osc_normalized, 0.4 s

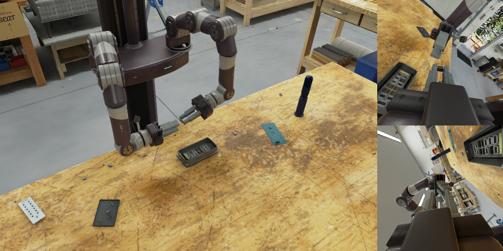R 433 -60 929, 0 100 0, -26 0 -97, 24. L 406 0 919, -1 -95 -30, -90 -12 42, 16. Base. Camera 1296 -536 1767, -65 41 -65, 53 84 0

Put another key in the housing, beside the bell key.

[0.009, 0.205, -0.006, -0.003, 0.019, -0.001, 0.48, 0.084, 0.147, 0.054, -0.360, -0.215, -0.025, 1.00, 0.000, 0.000, 0.000]
